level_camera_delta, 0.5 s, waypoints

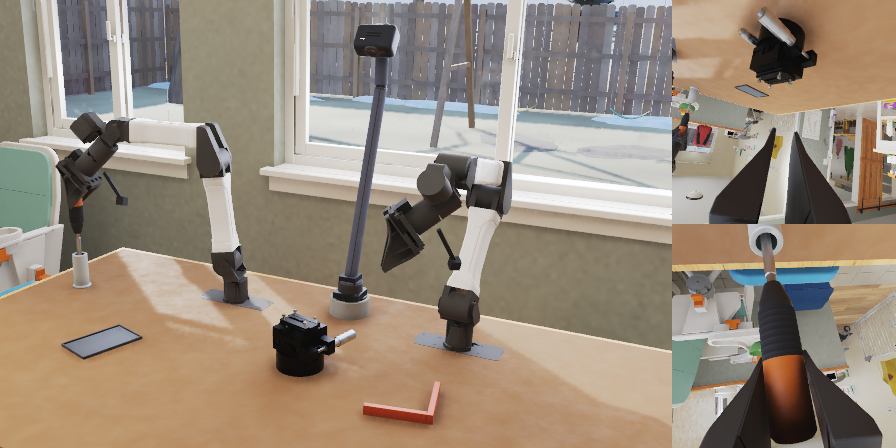R -677 494 1839, -70 70 13, -18 0 -98, 36. L 115 492 1388, -80 60 -2, 3 0 -100, 17. Camera 728, 1 28 96, 100 -2 0

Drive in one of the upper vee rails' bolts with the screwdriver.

R501428489501497501490 L500500500500500500500
